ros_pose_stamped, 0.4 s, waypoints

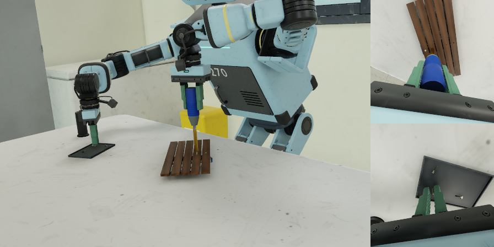R 602 -191 26, 0 0 -100, 58 82 0, 10. L 471 219 175, 0 -1 -100, 33 -94 0, 36. Base. Camera 1299 1245 453, -59 -77 -24, -78 63 -8
right_pose: {position: {x: 0.6020, y: -0.1915, z: 0.0263}, orientation: {x: -0.303, y: -0.953, z: 0.001, w: 0.001}}
right_gripper: {position: 0.0098}
left_pose: {position: {x: 0.4705, y: 0.2195, z: 0.1753}, orientation: {x: 0.986, y: 0.168, z: -0.001, w: 0.002}}
left_gripper: {position: 0.0359}
base: {forward: 0.0000, left: 0.0000, turn_left: 0.000}

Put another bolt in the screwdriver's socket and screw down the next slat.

right_pose: {position: {x: 0.6019, y: -0.1915, z: 0.0264}, orientation: {x: -0.303, y: -0.953, z: 0.001, w: 0.001}}
right_gripper: {position: 0.0099}
left_pose: {position: {x: 0.4697, y: 0.2196, z: 0.1713}, orientation: {x: 0.986, y: 0.168, z: -0.001, w: 0.003}}
left_gripper: {position: 0.0001}
base: {forward: 0.0000, left: -0.0001, turn_left: 0.000}
